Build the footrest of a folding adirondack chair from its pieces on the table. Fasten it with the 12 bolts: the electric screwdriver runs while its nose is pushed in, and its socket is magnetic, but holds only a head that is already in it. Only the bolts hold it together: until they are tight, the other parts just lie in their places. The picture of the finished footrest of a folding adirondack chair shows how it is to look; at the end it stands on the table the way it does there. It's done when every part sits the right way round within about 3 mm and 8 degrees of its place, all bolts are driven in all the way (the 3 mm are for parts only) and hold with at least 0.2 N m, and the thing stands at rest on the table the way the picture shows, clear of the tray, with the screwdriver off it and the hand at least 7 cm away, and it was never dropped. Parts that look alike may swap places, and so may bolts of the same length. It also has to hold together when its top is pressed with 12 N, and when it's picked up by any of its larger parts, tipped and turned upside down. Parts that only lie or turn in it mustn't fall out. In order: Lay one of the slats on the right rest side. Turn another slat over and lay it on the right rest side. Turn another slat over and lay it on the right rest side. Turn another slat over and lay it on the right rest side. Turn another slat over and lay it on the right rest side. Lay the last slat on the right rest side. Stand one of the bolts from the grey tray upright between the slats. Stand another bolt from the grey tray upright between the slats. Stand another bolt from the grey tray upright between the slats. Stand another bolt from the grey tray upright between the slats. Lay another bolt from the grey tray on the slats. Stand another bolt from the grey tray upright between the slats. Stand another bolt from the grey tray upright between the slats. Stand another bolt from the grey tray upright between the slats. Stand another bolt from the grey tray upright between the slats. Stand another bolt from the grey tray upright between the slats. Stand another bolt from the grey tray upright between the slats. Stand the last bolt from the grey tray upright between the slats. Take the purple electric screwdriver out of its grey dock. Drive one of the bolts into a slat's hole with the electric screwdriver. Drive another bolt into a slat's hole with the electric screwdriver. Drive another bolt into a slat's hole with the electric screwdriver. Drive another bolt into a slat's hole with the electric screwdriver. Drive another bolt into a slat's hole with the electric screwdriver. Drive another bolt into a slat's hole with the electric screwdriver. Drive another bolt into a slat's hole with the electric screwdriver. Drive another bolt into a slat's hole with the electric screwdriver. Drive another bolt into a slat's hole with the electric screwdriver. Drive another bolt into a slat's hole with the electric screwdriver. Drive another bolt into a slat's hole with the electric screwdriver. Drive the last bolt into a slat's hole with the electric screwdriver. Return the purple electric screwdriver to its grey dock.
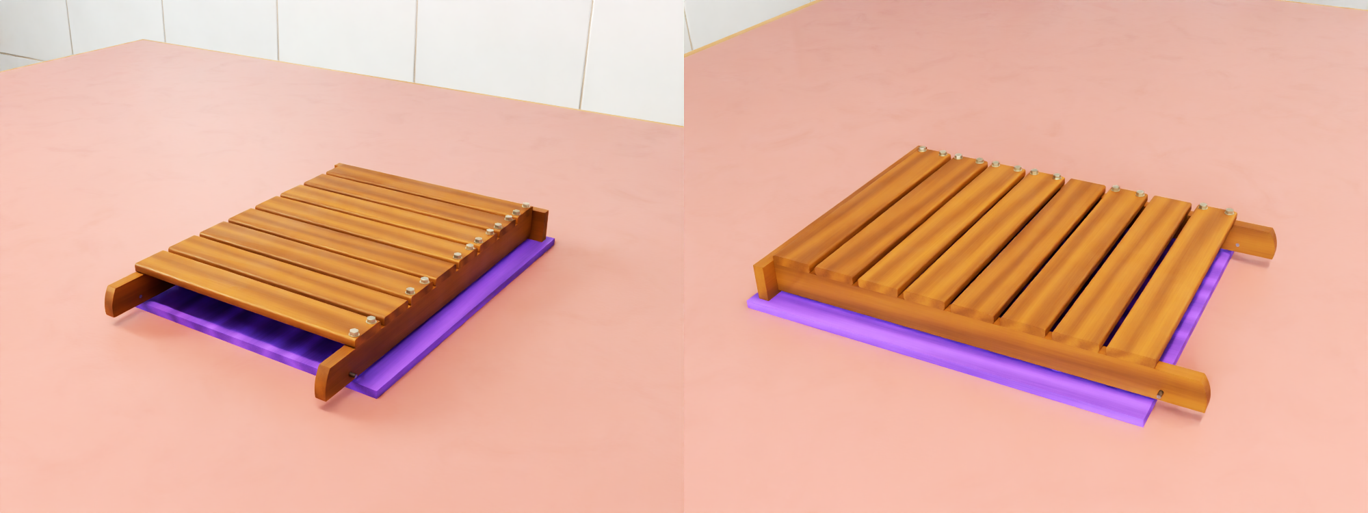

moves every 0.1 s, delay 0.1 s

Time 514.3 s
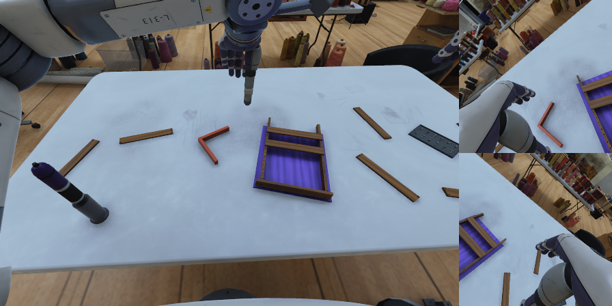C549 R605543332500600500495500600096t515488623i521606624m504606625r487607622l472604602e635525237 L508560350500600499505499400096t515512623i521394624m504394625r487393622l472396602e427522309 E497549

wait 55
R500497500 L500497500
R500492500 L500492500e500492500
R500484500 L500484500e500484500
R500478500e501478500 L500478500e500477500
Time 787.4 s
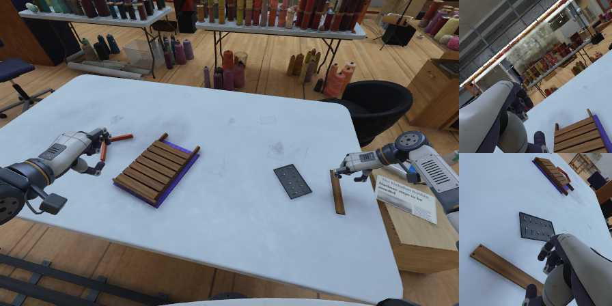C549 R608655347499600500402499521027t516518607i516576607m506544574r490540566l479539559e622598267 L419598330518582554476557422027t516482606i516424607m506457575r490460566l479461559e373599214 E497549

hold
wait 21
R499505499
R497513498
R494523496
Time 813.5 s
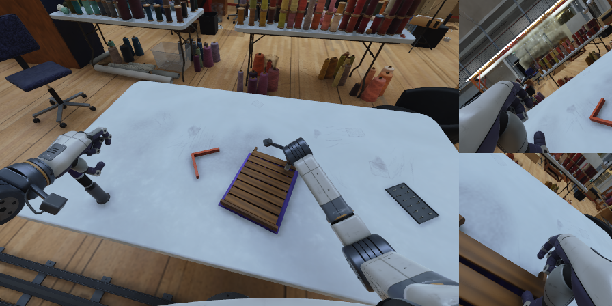C549 R562662375503600506546493589040t515509615i515584616m506544574r490540566l479539560e581626273 L419598330518582554476557422027t516482606i516424607m506457575r490460566l479461559e373599214 E497549

R501500503
R501500504
R501501503t500501500
R502501504
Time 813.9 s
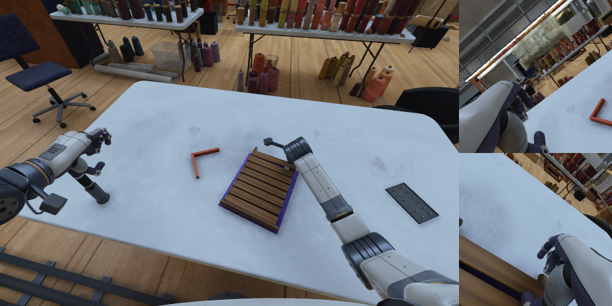C549 R562662377503600506546493589041t515509615i515584616m506544574r490540566l479539560e581626275 L419598330518582554476557422027t516482606i516424607m506457575r490460566l479461559e373599214 E497549

R503501505
R503501506
R503501506
R503501506
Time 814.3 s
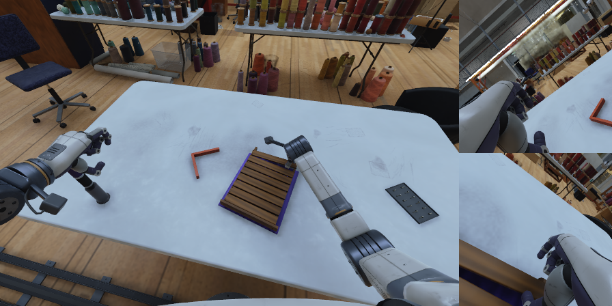C549 R563663379503600506546493589040t515509615i515584616m506544574r490540566l479539560e581625276 L419598330518582554476557422027t516482606i516424607m506457575r490460566l479461559e373599214 E497549

R503500506
R503500505
R503500505
R503500505
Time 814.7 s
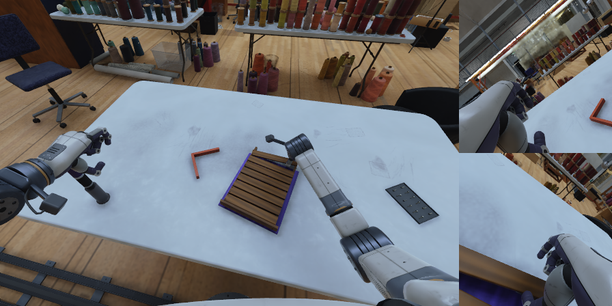C549 R565663381503600506546493589040t515509615i515584616m506544574r490540566l479539560e580625277 L419598330518582554476557422027t516482606i516424607m506457575r490460566l479461559e373599214 E497549

hold
R501500502
R500500501
hold
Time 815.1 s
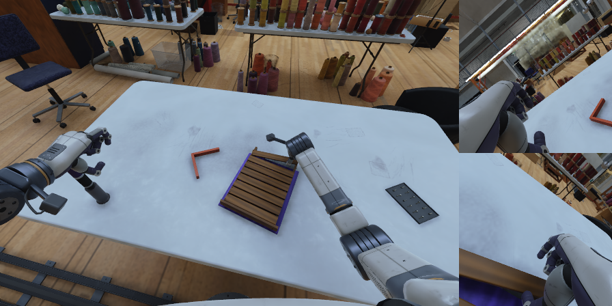C549 R565663382503600506546493589040t515509615i515584616m506544574r490540566l479539560e580624278 L419598330518582554476557422027t516482606i516424607m506457575r490460566l479461559e373599214 E497549

hold
R500499499
R499497498
R500493497499500500500t500505493i500495493
R501486496498500501500t500504500i501496500l500500499
